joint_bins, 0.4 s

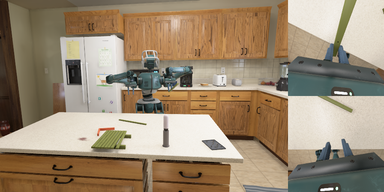R joints 101 60 -83 111 -86 98 -125, 443 -272 247, 15 0 -99, -7 -100 -1, 36. L joints 119 36 -102 101 -75 87 -117, 472 135 276, 17 0 -99, 0 -100 0, 17. Torso joints 328. Base. Camera 2399 -407 542, -98 13 -16, 14 99 -2

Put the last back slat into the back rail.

107 106 118 70 115 114 135 83 128 128 128 128 128 128 128 0 128 128 128 128
